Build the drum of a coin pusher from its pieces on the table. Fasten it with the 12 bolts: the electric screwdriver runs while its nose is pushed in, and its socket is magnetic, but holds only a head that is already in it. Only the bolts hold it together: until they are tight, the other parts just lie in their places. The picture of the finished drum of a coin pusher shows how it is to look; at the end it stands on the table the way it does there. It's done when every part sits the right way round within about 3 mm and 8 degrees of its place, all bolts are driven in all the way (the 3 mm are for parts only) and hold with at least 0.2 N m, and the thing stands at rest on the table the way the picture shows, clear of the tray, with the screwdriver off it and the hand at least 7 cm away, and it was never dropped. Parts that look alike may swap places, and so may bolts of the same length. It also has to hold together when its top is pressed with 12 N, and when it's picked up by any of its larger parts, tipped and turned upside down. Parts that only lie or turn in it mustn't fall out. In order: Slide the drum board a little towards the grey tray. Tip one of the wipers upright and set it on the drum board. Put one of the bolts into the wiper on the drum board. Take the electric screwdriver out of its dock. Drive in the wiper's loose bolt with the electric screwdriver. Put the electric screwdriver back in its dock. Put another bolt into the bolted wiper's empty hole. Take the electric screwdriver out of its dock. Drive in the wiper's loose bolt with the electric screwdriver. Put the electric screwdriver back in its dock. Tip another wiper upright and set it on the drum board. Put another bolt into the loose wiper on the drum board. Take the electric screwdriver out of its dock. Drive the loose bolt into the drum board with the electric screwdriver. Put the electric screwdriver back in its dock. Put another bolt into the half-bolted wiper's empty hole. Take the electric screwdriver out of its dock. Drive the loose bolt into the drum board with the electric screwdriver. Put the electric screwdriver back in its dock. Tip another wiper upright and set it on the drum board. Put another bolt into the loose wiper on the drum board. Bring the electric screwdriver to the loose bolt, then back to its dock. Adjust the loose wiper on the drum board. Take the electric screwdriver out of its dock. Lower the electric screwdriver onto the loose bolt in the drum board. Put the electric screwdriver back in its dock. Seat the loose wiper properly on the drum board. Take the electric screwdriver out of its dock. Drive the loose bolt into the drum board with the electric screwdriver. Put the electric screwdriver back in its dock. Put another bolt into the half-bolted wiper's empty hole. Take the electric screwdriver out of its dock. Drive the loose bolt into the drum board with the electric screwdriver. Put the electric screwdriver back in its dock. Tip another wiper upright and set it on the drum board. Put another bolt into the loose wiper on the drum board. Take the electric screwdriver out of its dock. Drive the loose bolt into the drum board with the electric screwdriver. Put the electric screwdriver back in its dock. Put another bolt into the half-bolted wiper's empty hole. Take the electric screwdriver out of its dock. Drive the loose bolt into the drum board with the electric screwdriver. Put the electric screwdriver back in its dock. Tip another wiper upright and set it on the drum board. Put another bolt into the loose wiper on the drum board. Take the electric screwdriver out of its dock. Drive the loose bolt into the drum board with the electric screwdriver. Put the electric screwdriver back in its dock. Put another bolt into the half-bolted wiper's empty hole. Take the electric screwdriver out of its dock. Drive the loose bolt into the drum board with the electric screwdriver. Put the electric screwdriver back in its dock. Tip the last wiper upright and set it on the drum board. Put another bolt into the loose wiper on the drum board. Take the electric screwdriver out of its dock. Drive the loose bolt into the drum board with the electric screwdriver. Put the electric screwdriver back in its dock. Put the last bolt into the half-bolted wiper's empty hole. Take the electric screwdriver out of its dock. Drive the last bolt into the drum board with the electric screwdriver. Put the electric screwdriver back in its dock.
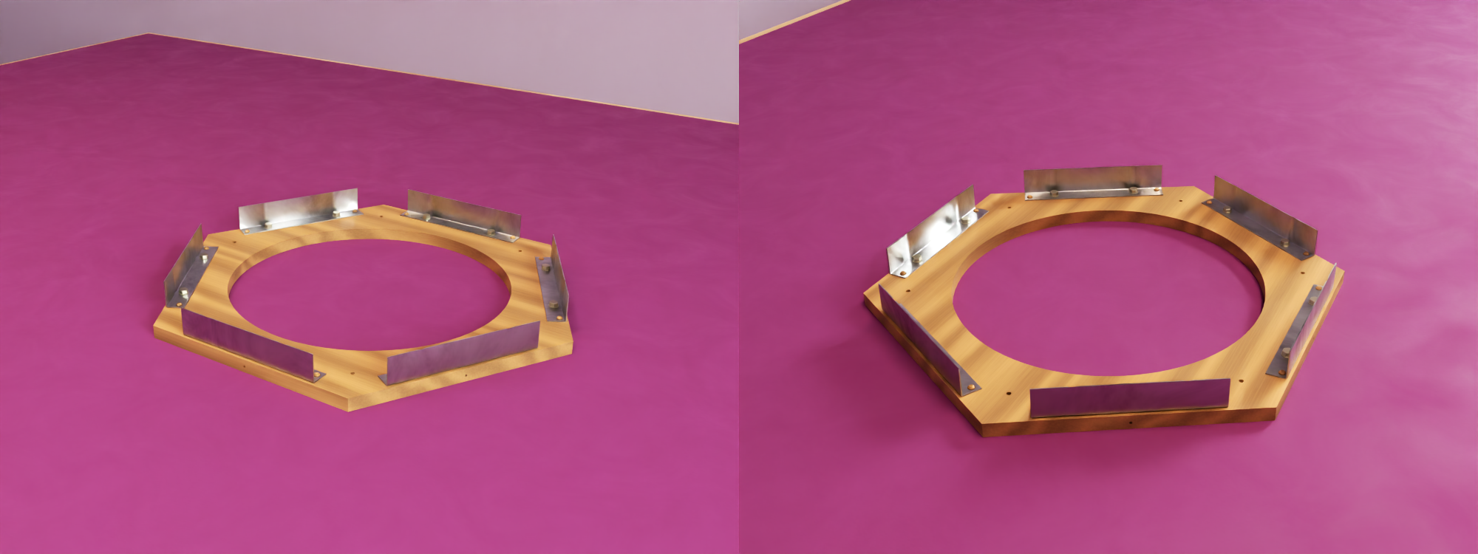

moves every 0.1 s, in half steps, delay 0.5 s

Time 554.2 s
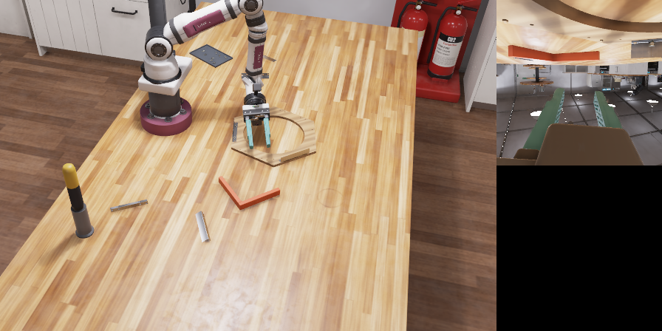C542 R512759560502526404600490500047

R421484467507572470500
R423484466504572469500
R423484466503570466500
R421484465499570464500
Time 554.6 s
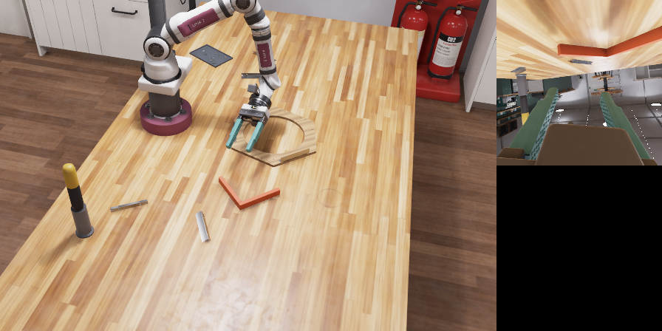C542 R493755551453539421579477442056

R421484465497568463500
R421486465493568463500
R421484465489568462500
R422484463487566463500
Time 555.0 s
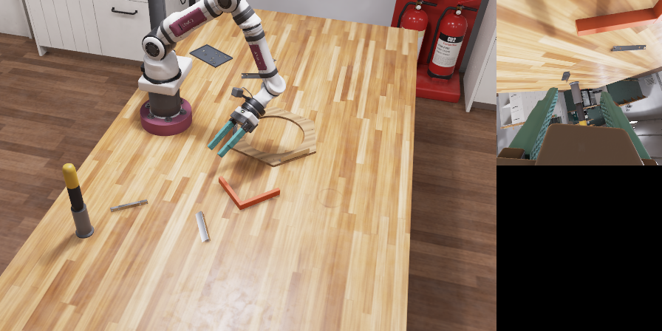C542 R477752544431556454534468411056

R420484462485566462500
R420484462480566462500
R420484462475564464500
R420484462472564467500
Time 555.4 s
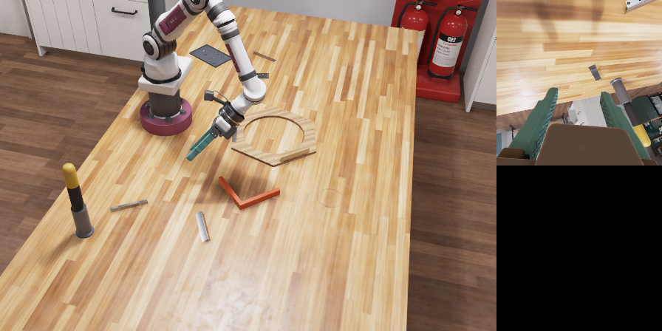C542 R460749536434574486480465409056

R419486462469564468500
R419486462466564469500
R419486460465562470500
R418486459462562473500
